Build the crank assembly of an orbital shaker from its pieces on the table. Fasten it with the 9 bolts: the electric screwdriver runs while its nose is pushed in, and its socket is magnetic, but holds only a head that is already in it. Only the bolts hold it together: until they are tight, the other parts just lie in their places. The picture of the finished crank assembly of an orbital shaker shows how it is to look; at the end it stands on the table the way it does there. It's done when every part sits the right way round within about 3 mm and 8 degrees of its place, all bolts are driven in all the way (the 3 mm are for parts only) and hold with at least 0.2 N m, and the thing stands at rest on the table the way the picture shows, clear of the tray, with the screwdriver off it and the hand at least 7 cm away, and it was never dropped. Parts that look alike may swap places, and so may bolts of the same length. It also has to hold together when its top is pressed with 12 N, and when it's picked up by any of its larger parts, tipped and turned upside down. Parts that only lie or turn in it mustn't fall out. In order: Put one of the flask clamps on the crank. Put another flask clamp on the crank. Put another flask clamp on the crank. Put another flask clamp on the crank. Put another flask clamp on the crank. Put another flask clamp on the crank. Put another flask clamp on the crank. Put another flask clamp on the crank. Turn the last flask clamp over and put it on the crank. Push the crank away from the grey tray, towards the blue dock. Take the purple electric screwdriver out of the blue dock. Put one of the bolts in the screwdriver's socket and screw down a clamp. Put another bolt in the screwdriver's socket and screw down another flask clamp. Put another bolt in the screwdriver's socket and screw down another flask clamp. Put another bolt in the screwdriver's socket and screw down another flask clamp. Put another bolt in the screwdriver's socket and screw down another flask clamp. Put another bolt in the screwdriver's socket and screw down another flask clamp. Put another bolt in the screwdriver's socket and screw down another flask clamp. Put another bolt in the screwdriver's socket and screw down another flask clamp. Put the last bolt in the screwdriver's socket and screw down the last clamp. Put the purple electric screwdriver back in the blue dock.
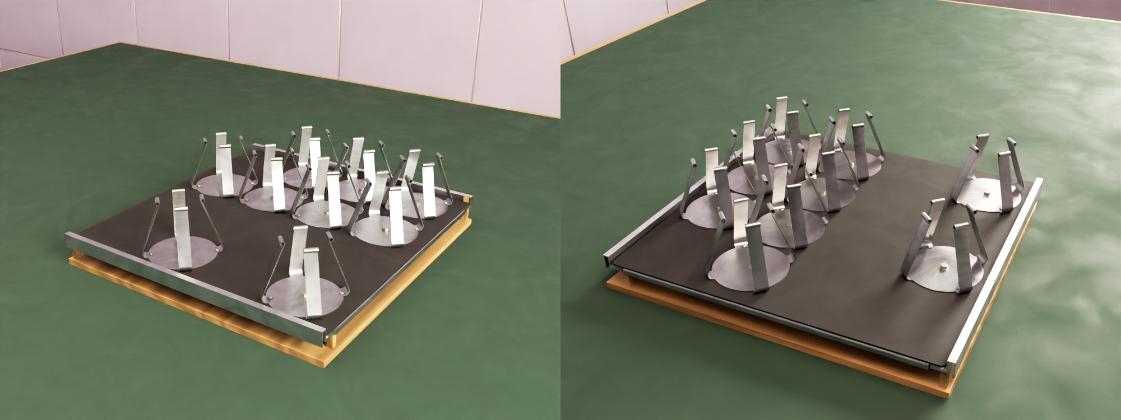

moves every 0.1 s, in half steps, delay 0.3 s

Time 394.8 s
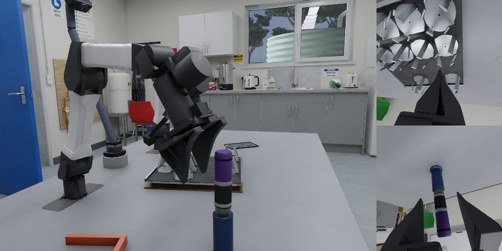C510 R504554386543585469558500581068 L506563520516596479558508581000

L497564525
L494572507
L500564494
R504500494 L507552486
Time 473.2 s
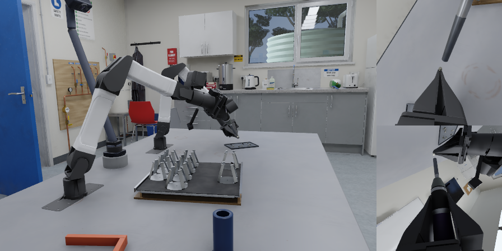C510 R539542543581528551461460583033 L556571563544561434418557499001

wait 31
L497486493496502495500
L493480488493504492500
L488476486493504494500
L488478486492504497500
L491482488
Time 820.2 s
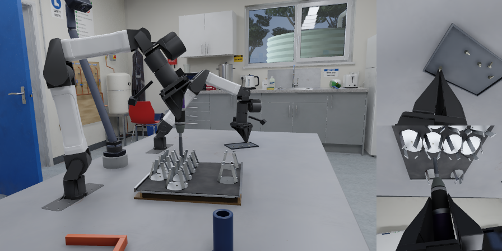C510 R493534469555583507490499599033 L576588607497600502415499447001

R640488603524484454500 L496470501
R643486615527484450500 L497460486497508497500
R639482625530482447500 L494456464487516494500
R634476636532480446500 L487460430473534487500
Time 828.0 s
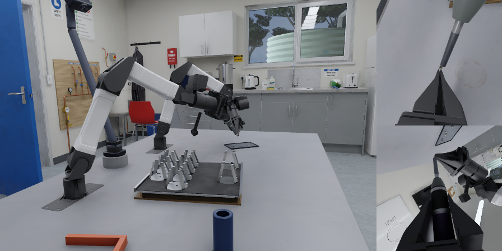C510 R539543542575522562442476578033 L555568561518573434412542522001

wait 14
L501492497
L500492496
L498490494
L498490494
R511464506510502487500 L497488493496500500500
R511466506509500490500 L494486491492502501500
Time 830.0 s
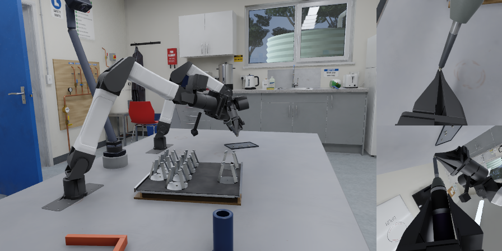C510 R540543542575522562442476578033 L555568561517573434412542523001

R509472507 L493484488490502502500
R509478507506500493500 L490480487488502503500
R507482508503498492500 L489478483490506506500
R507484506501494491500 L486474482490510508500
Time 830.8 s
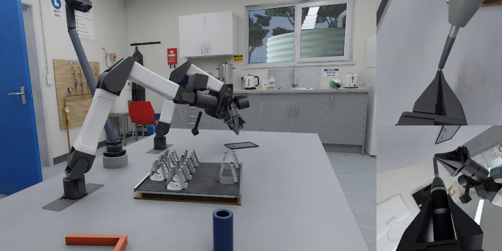C510 R540543542575521562442477578033 L555566560517573433412542524001

L478488487495514515500
R501490508498490490500 L478488487494510513500
R503480507502494488500 L482494492497506510500
R507472508505496485500 L487500499500504504500
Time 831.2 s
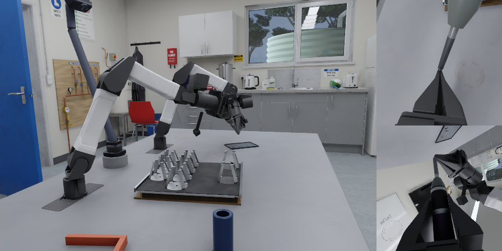C510 R541542542574520565438481576033 L556565559510575434413538530001

R507470508 L488500498501502504500
hold
hold
hold
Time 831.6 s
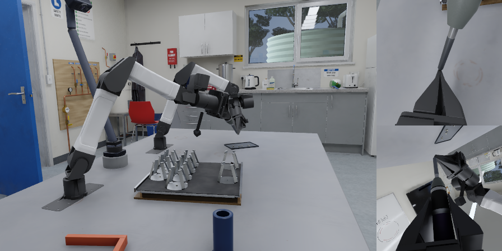C510 R540542542573520566437482575033 L555566559508576435413536532000

hold
hold
hold
R509468507
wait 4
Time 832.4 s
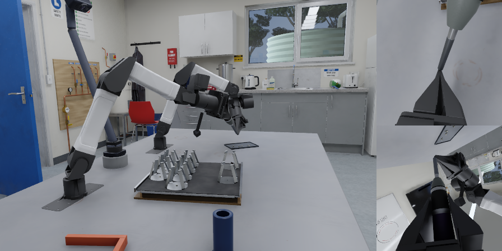C510 R540543542572520566436483575033 L555566559507577436413536533000

hold
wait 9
L493498499
hold
hold
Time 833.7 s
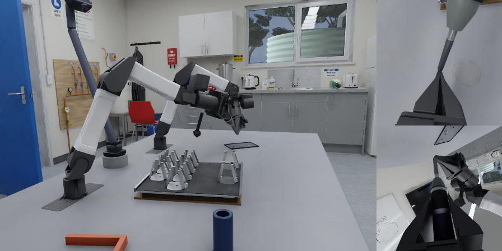C510 R540543542572521566436483575033 L555566559507577436413535533000

hold
hold
hold
hold
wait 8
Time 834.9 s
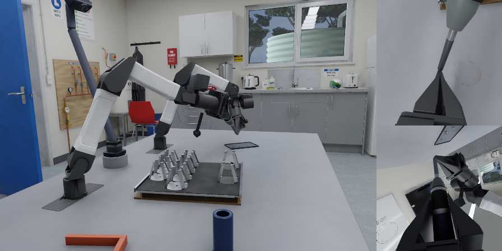C510 R540543542572521566436483575033 L555566559507577436413535533000

hold
hold
hold
hold
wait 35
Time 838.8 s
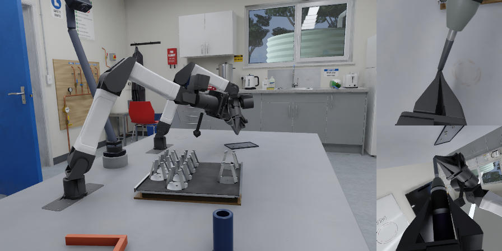C510 R540543542572521566436483575033 L555566559507577436413535533000

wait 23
L494496496497502503516
hold
hold
hold
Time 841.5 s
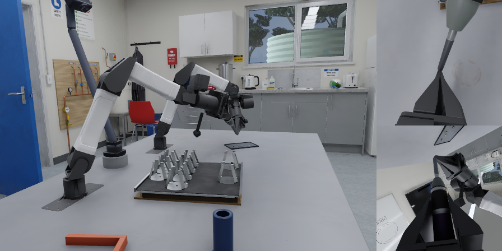C510 R540543542572521566436483575033 L555566559507577436413535533000

hold
L497498499
L497500499
R509462505 L504506505499502498500
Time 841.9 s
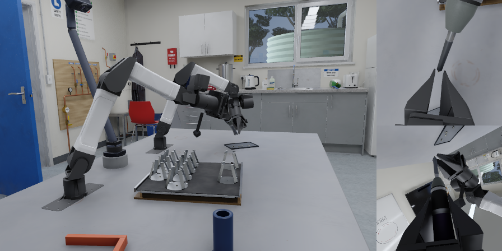C510 R540543542572521566436483575033 L554566559506577436412534533016

R509458505 L512512513500502496500
R503456501508500488500 L519518520501502493500
R494452496509500490500 L525520529
R483444490507502495500 L522506528503500492500
R470440484503506503500 L516482524
R447448476497514520500 L510452513501502497500
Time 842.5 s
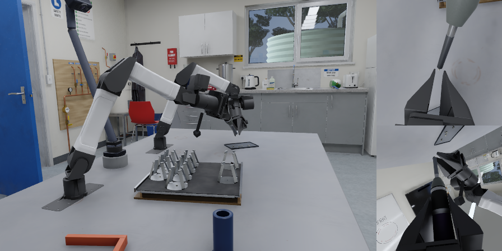C510 R540543542572520566436483575033 L555567561506577436412535533016

R424464466491524538500 L501428504500500500500
R398484455482530552500 L493414499501504502500
R382500442477536561500 L482414499503508501492
R371510425471540563500 L470432506507522491500
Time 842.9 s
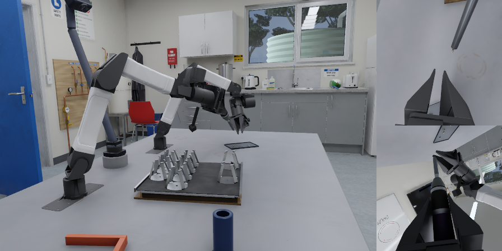C510 R535536540573523565438481576033 L559564564510577437414538533016

R363514411466540561500 L457460511515540479500
R362512402464540555500 L447492517522558468500
R366506397462538550500 L449518523527574455500
R370500391461536543500 L452534530529584448500
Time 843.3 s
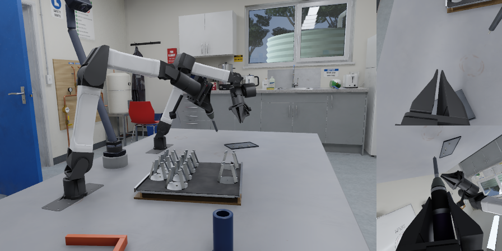C510 R519533534571547553454475585033 L560552564511577437417542536006

R372492385460534540500 L458542536529590443500
R382494388461532533500 L463546543528594441500
R394498398465528527500 L467544548528596441500
R420516420473522517500 L474542549528598441500
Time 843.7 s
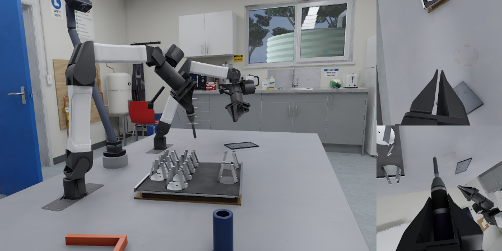C510 R500533522564569533471481594033 L553553566507581442440550563006

R451528442482518509500 L481540551529600443500
R478544466 L490538551527602444500
R498550484 L497536553528602446500
R510546498 L505534554527604448500
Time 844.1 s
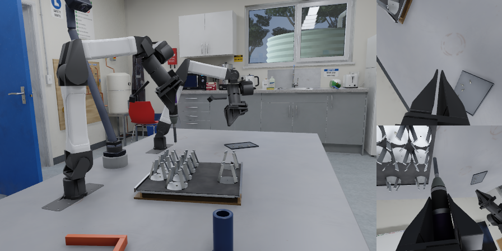C510 R485533510556581515483493598033 L548559571505586449485551585006

R520536507 L510530552527604450500
R524522512 L515528552526606453500
R525510514 L518522551527606455500
L524518549526606457500
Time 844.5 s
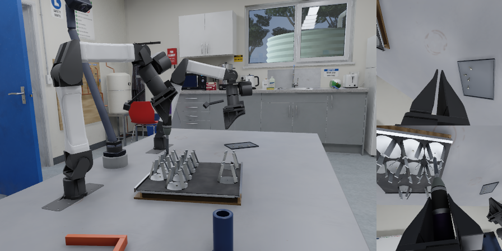C510 R480543505551585508486499599033 L546564577504590457534539585006

R522492511 L527516545527608459500
L532514541526608462500
L534510536526610464500
L535506529525610466500
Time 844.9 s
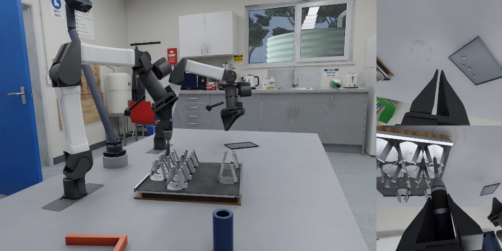C510 R481547506553585509486498599033 L547567583504594466576520562006

L536502524526610468500
L535500518527610470500
L536500516526610472500
L535502512524606475500
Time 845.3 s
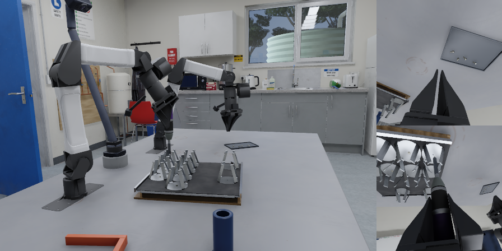C510 R482547506553584510486497599033 L550569587503597474598502521006

L533504508522598480500
L526514505518578486500
L518526501513558490500
L511536500
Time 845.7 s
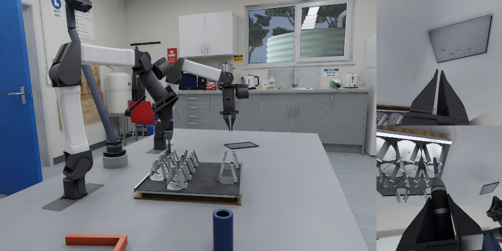C510 R482547506553584510486497599033 L554570588504598483596492473006

L509540501506522498500
L511542500
L511544500
L507546495499504498500
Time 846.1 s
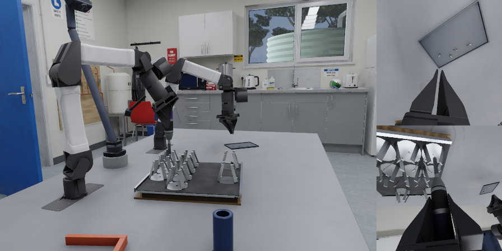C510 R482547506553584510486497599033 L554574589502599488585492448006

L504544490496502500500
L506538489
L507530491
L506520493497502497500
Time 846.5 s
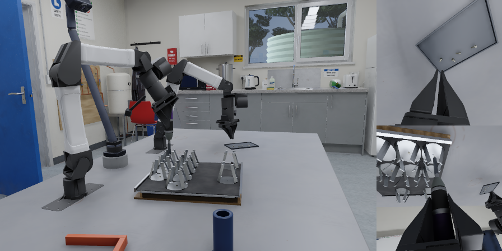C510 R482547506553584510486497599033 L554580589501599488583493445006

hold
hold
hold
hold
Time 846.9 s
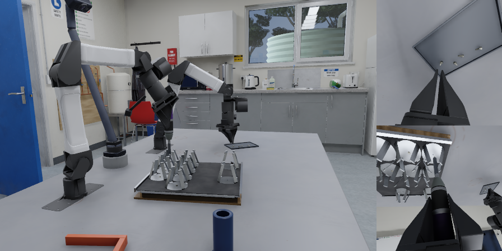C510 R482547506553584510486497599033 L554585588500599487583493445006

hold
hold
hold
hold
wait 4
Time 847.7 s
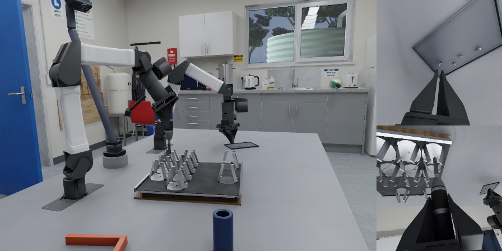C510 R482547506553584510486497599033 L555585588501599487583492445006

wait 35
R516492502
R517494500
R518498497
R519498499
R519500503
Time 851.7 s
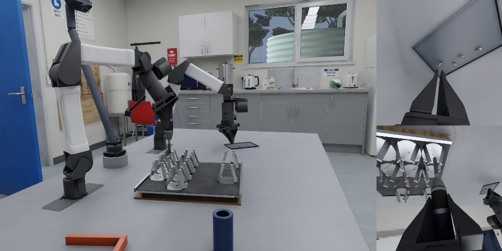C510 R482547506553584510487497599033 L555585588501599487583492445006

R516502509
R515500511
hold
hold
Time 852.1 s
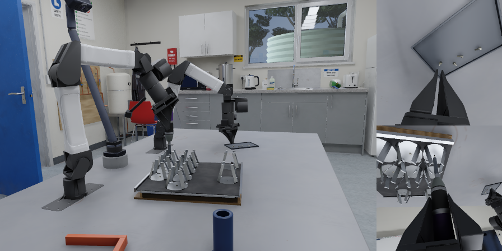C510 R482548505553584509488497599033 L555585588501599487583492445006

hold
hold
hold
hold
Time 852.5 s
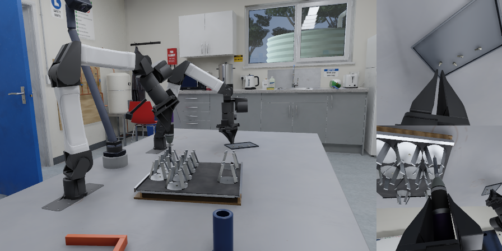C510 R482550505553584509488497599033 L555585588501599487583492445006

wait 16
R512492504
R512494502
R512500502
R514502503
R515500505
R515500505
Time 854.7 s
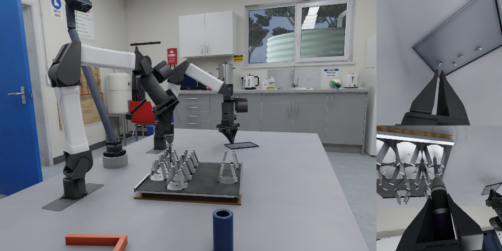C510 R482550505554584509488497599033 L554585588501599487583492445006

hold
hold
hold
hold
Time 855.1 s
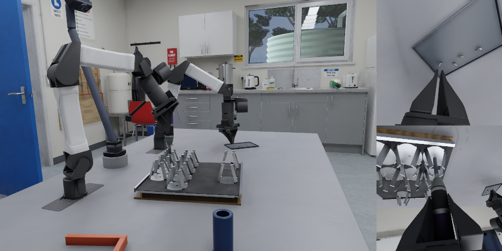C510 R482551505554584509488497599033 L554585588501599487583492445006

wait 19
R513492506501500493500
R510494504
R507498501499500496500
R501502497498500501500
R494508491495500504500
R489514489494498507500
R486518486492498507500
R483520485493498509500
R483518483
hold
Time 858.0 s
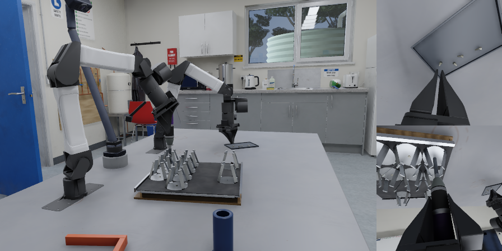C510 R482552505554584509488497599033 L554585588501599487583492445006

R481516486
hold
hold
hold
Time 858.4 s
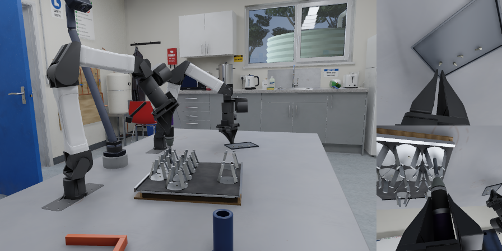C510 R482553505554584509488497599033 L554585588501599487583492445006

hold
hold
hold
hold
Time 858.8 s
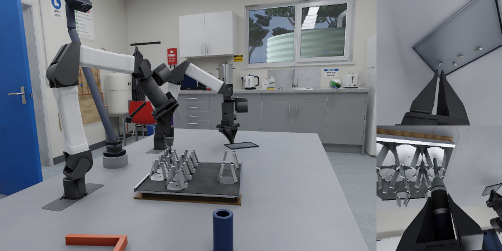C510 R482553505554584510488496599033 L554585588501599487583492445006

hold
R483516485
hold
hold
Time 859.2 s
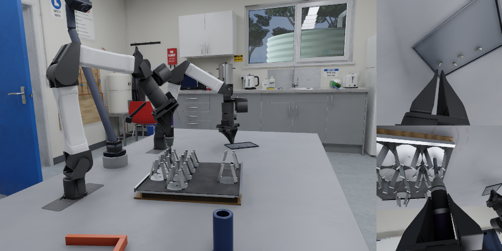C510 R482553505554584510488496599033 L554585588501599487583492445006

hold
R484514487 L503502497
hold
hold
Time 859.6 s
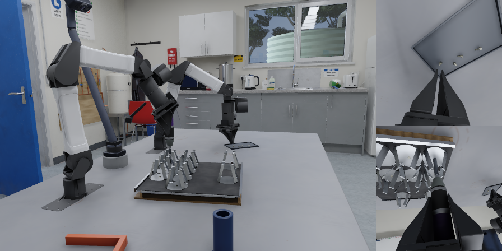C510 R482553505554584510488496599033 L554585588501599487583492445006

R484516487
hold
hold
R482516488
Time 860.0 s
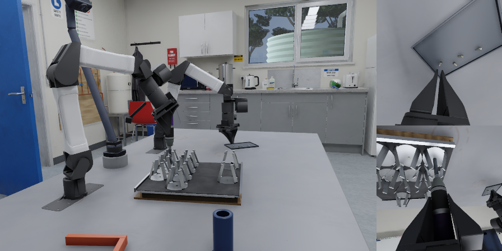C510 R482553505554584510488496599033 L554585588501599487583492445006

R482516488
R482518488
hold
hold
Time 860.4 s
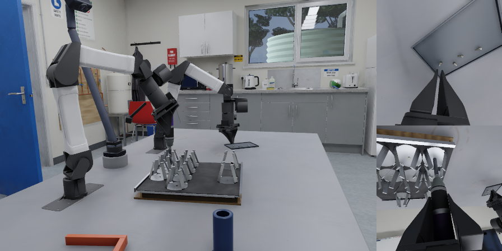C510 R482553505554584510488496599033 L554585588501599487583492445006

R483514485
hold
hold
hold
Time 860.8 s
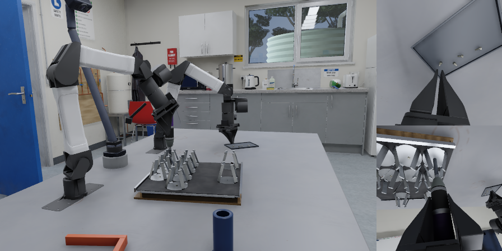C510 R482554505554584510486497599033 L554585588501599487583492445006

hold
R481516486
hold
hold
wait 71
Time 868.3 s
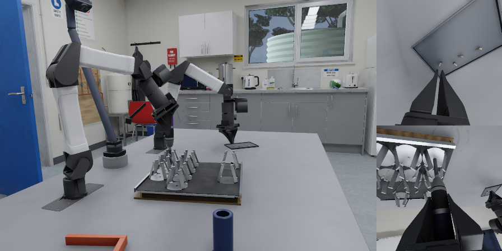C510 R482554505554584510486497599033 L554585588501599487583492445006

hold
hold
hold
hold
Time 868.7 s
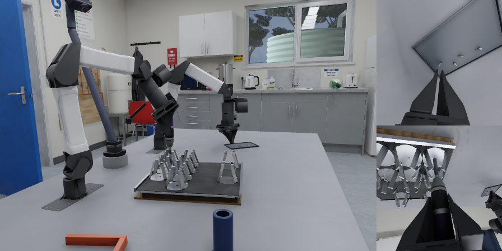C510 R482554505554584510486497599033 L554585588501599487583492445006

hold
hold
hold
hold
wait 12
